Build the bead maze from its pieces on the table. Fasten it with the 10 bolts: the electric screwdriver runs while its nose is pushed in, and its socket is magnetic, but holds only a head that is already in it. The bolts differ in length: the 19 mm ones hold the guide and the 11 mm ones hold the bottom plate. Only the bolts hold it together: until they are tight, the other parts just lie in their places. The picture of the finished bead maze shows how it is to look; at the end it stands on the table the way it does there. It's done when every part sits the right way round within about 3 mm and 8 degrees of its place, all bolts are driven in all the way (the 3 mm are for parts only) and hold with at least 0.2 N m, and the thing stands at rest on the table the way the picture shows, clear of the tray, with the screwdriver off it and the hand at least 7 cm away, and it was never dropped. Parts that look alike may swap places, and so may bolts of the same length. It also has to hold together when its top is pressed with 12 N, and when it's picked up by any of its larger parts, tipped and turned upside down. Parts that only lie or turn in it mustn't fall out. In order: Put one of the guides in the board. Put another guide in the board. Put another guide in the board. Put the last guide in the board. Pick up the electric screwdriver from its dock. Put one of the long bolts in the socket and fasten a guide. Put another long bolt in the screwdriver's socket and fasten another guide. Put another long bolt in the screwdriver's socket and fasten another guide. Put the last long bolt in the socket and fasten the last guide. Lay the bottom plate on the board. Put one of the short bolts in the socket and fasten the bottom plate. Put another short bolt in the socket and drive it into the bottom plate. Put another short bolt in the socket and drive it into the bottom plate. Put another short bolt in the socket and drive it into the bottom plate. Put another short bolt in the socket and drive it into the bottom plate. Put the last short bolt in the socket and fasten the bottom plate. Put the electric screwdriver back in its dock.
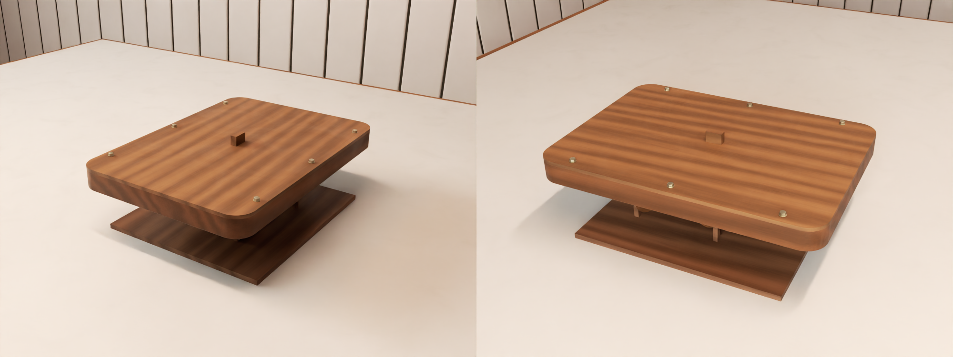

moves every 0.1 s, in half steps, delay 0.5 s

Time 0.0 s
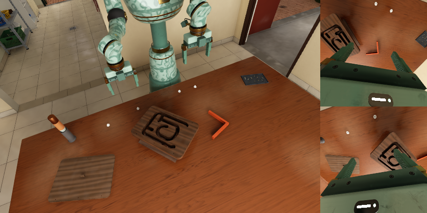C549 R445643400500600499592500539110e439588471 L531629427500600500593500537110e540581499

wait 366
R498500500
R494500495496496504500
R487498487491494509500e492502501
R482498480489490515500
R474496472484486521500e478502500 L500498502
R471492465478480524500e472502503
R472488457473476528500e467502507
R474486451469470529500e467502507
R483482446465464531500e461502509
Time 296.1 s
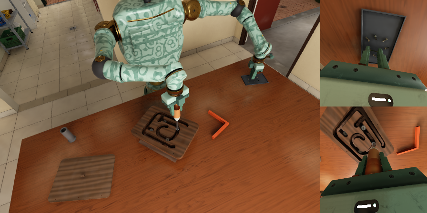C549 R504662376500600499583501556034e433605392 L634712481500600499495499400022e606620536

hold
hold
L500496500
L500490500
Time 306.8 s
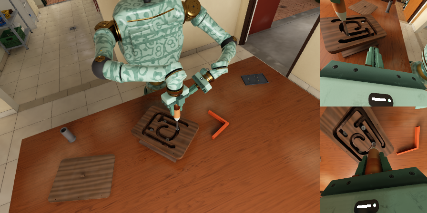C549 R504662376500600499583501556034e433605392 L516675413418547467463501593003e590654498

R500486502
R502472500
R502454500
R500428502
R497412506
R496408522503504494500 L500500500
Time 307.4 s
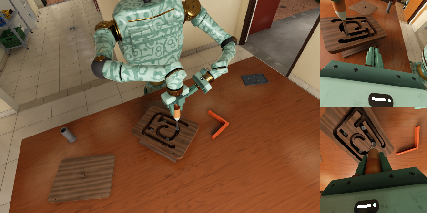C549 R504661376500600499583501556034e433605392 L516675413418547467463501593003e590654498

R496414546507508485500
R493436578514514473500
R489460599519518464500
R489476601522520462500
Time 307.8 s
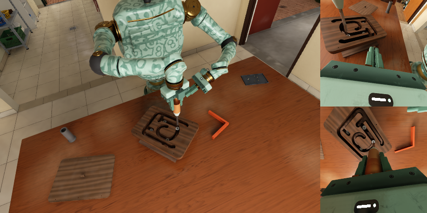C549 R504648376500600499583500556034e433596393 L516675413418547467463501593003e590654498

R490486591521518466500
R492490572516514473500
R494492550512508483500
R493494532507504491500
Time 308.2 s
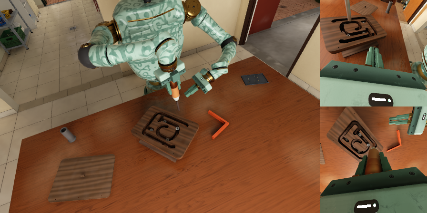C549 R503636387514599505585485550034e426590393 L516675413418547467463501593003e590654498

R494496522
hold
hold
R500498502
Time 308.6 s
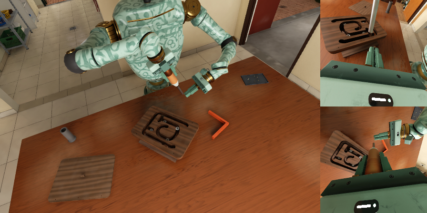C549 R501633405538591514584460536034e409595393 L516675413418547467463501593003e590654498

hold
hold
hold
hold
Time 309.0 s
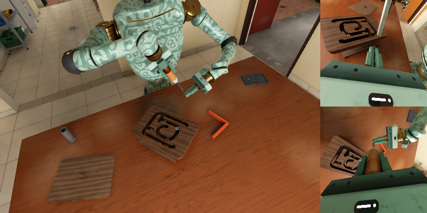C549 R500633408539591515584458535034e407595393 L516675413418547467463501593003e590654498

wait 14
L496490502
L494480501e501500494
L492474501
L494476501
L496480500
L496484502
L494488501
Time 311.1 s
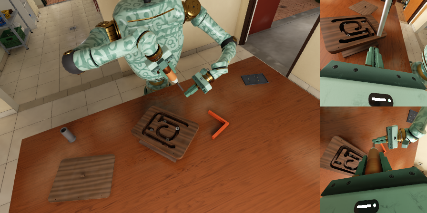C549 R501633408539591515584458535034e407595393 L516674413418547467463501593003e590654497

L494488499
hold
L496494498
hold
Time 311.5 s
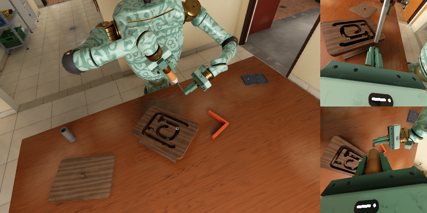C549 R500633408539591515584458535034e407596393 L515669413418547467463501593003e591653496

L500496498
L502496500
L502496502
L500498504
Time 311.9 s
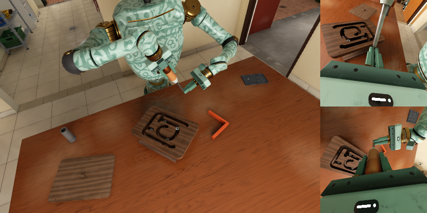C549 R500633408539591515584458535034e407596393 L514668413418547467463501593003e591653495

hold
L498498504
L498494502
L496490500
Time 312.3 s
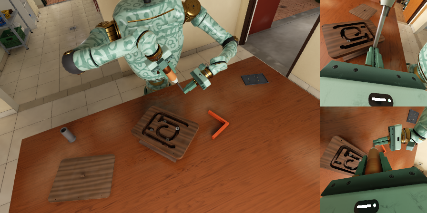C549 R500633408539591515584458535034e407595393 L514667412418547467463501593003e591653495

L494488499
L494488501
L494488501
L496488502
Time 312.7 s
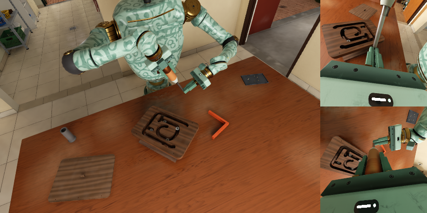C549 R500633408539591516584457535034e407596393 L514667413418547467463501593003e591652495

hold
hold
hold
L498496502
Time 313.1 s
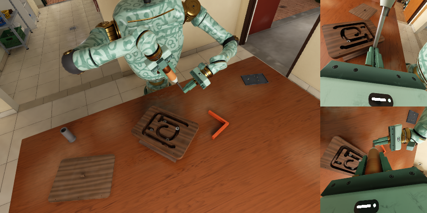C549 R500632408539591516584458535034e407595393 L514666413419548467463501593003e591652494

L500498502
L500500502
L500502502
R500502500 L500502502
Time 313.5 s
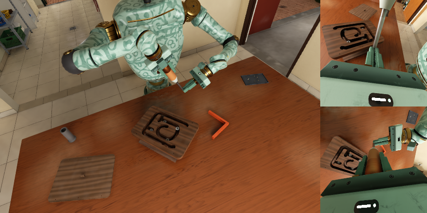C549 R500632408539591516583458535034e407595393 L513665413419548467463500593003e592652494

hold
hold
hold
hold
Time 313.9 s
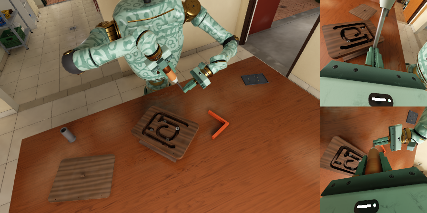C549 R500632408539590516583457535034e407595393 L514666413418547467463501593003e591652495

hold
L498500502500500500514
L498500502500500500507
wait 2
L502498502
L510492505
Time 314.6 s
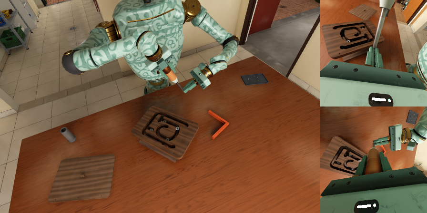C549 R500633408539590516583457535034e407596393 L514666413418547467463501593003e591652495

R496498498498500500500 L519488510
R483502486495500506500 L525484512
R468504471493498513500 L525486512
R450508453492498519500 L515490507
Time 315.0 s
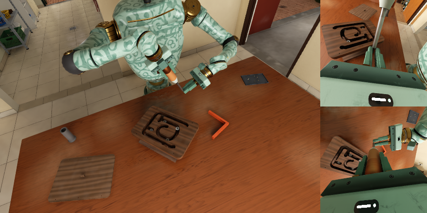C549 R500633408539591516584458535034e407596393 L514666413418547467463501593009e591652495

R435512436490496525500
R428512425487496529500
R427512417485496533500
R425520417485494535500
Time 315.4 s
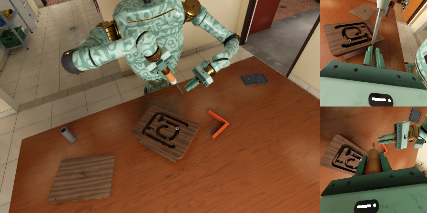C549 R497634405535593513585462536034e406595393 L518664415418547467463501593009e594650498

R424530425485494533500
R437542442490496521500
R455548460
R476542480
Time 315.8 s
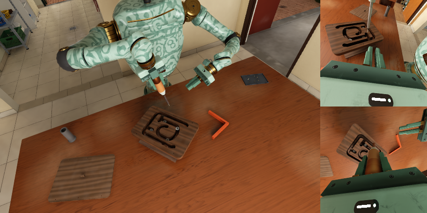C549 R483637389516599506590483541034e403591394 L519663415418547467463501593009e595649498

R489530491
R496518498
R500510500
R500504502e500512498
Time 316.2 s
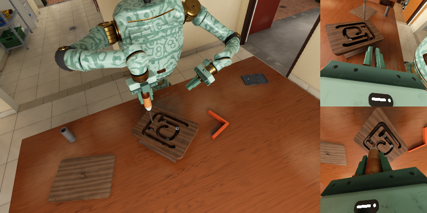C549 R471645376500600499590500544034e400594395 L519663415418547467463501593009e594649498

hold
hold
hold
hold
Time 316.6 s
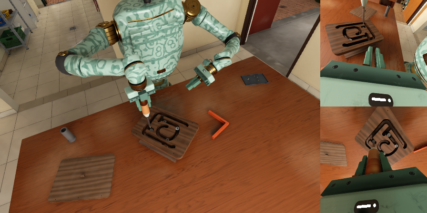C549 R469651375500600499590500544034e399597394 L519663415418547467463501593009e594649498

hold
hold
hold
hold
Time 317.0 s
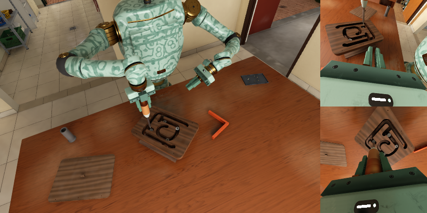C549 R469651375500600499590500544034e399598394 L519663415418547467463501593009e595649498

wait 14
R500500500
R500508500
R502514502
R502514502
R500510504
R500506504
R500504502
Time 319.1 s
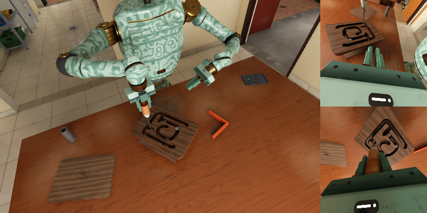C549 R469652375500600499590500544034e399598394 L519663415418547467463501593009e595649498

R500502500
R500502500
hold
R498502502
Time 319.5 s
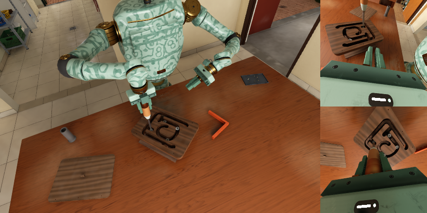C549 R469655375500600499590500544034e399601394 L519663415418547467463501593009e595649498

R498502502
R498502502
R500502500
R500504500
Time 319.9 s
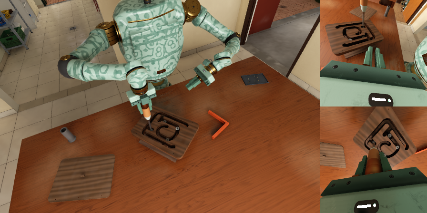C549 R469656375500600499590500544034e399601394 L519663415418547467463501593009e595649498

R502504500
R504504500
R506504499
R506504499
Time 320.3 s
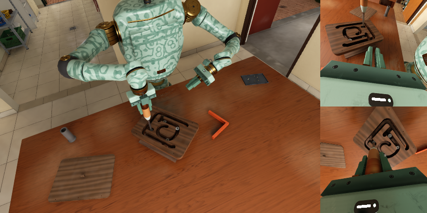C549 R469656375500600499590500544034e399601394 L519663415418547467463501593009e595649498

R506502497
R504504496
R502504498
hold
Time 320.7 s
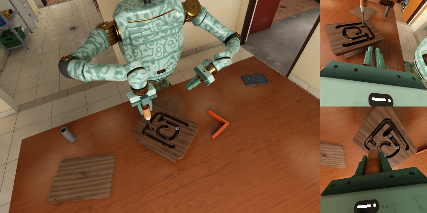C549 R470657375499600499590501544034e400601394 L519663415418547467463501593009e595649498

hold
hold
hold
R500502502
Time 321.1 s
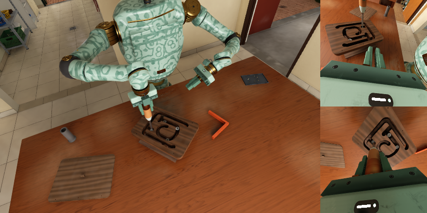C549 R471657374500600499590501544034e401602393 L519663415418547467463501593009e595649498

R502496502
R502488500
R502482500
R502476500
R500476502
R498476500
R498484500
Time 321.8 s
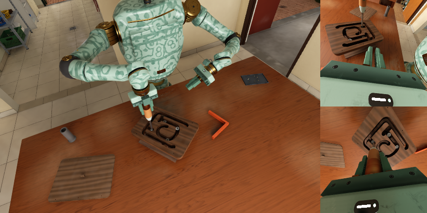C549 R471656374500600499590501544034e401601393 L519663415418547467463501593009e595650498

hold
hold
hold
hold
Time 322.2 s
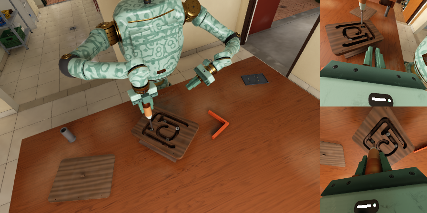C549 R471652374500600499590500544034e401599394 L519663415418547467463501593009e595649498

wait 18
R498500504
R493508505
R491512507
R493512507
R495508506
R498506504
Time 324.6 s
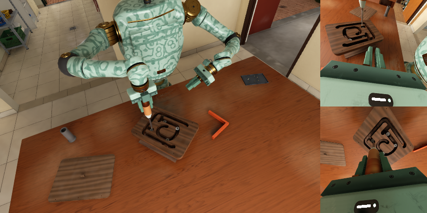C549 R471651374500600499590500544034e401598394 L519663415418547467463501593009e595649498

R500504502
R500504502
R500502502
R500502502
